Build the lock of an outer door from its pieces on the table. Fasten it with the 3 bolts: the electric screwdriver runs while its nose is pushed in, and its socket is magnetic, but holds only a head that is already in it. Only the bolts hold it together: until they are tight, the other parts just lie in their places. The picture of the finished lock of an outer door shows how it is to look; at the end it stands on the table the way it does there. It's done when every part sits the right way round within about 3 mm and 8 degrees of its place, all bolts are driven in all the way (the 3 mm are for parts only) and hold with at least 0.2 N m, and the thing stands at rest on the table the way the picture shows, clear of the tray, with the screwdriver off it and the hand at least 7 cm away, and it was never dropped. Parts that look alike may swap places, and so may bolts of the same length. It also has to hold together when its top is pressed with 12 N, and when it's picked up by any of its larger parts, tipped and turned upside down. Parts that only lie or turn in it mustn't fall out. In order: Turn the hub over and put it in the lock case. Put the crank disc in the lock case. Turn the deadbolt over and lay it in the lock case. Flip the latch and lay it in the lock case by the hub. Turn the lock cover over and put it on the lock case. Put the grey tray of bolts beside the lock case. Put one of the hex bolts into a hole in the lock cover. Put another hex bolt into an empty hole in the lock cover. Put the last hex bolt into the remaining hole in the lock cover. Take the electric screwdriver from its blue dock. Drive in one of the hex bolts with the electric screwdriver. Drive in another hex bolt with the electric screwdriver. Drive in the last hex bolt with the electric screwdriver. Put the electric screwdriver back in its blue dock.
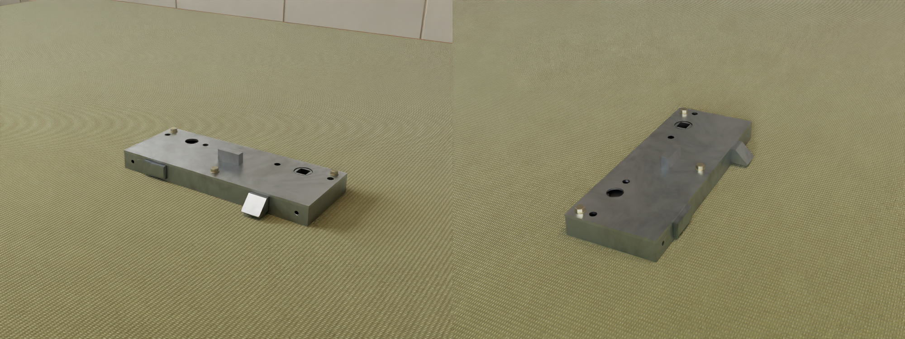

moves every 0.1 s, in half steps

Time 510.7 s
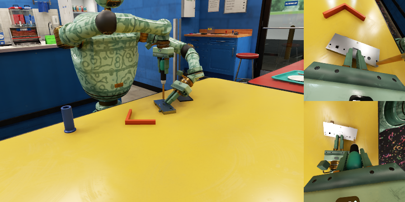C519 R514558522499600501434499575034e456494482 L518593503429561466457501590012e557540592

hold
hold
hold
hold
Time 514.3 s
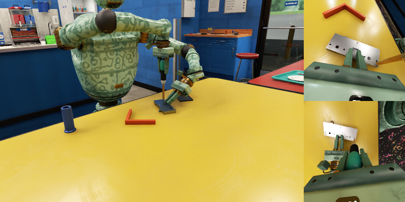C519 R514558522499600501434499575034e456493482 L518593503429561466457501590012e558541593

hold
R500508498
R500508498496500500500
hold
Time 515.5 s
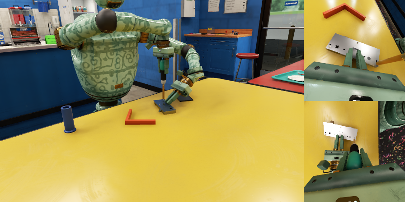C519 R514558523499600500434499575034e456493482 L518593503429561466457501590012e558541593

hold
hold
hold
hold
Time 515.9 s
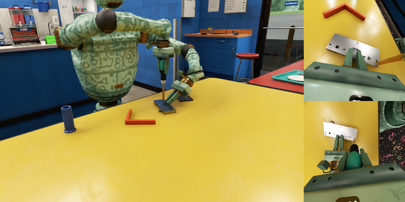C519 R514558522499600500434499575034e456493482 L518593503429561466457501590012e558541593

hold
R500506498
R500504498
R500500498
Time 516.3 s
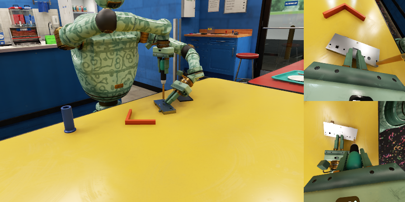C519 R514558523499600500434499575034e456493482 L518593503429561466457501590012e558541593

R500496498
R500494498
R500494498
R500492498
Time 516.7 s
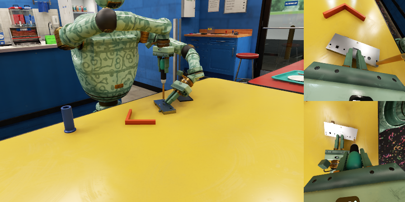C519 R514557522499600500434499575034e456492482 L518593503429561466457501590012e558541593

hold
hold
hold
hold
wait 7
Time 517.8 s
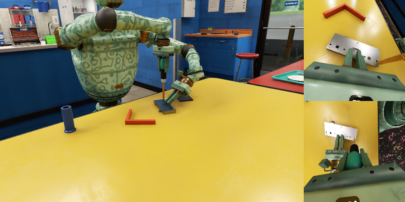C519 R514556522499600500434499575034e456492482 L518593503429561466457501590012e558541593

hold
hold
hold
hold
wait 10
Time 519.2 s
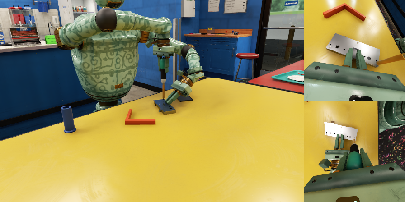C519 R514556522499600500434499575034e456492482 L518593503429561466457501590012e558541593

hold
hold
R500500500
R500504500
R502508500
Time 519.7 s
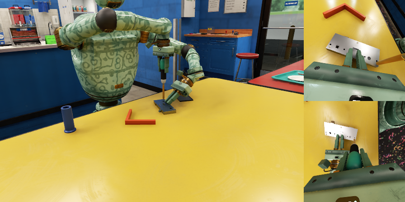C519 R514557522499600500434499575034e456492482 L518593503429561466457501590012e558541593

R502510500
R500510498
hold
hold
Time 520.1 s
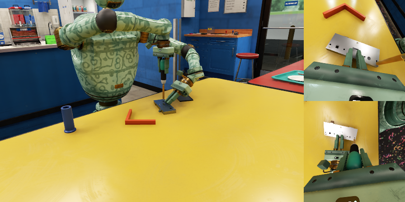C519 R514558523499600500434499575034e456493482 L518593503429561466457501590012e558541593

R500508498
hold
hold
hold
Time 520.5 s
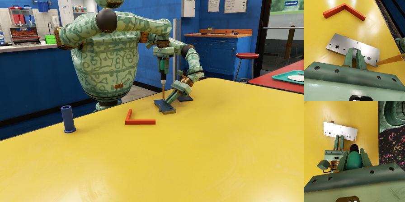C519 R514558523499600500434499575034e456493482 L518593503429561466457501590012e558541593

R502508498
hold
hold
R500508498
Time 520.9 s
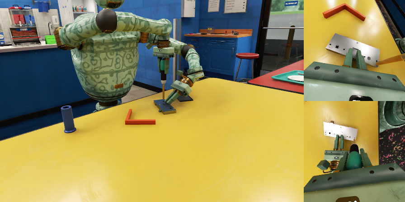C519 R515558523499600500434499575034e456493482 L518593503429561466457501590012e558541593

hold
hold
hold
hold
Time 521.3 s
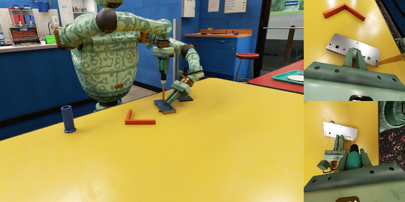C519 R514558522499600500434499575034e456493482 L518593503429561466457501590012e558541593

hold
R500510498
hold
R502508498
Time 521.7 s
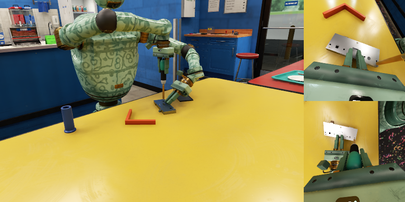C519 R514558523499600500434499575034e456493482 L518593503429561466457501590012e558541593

hold
hold
hold
R500510498
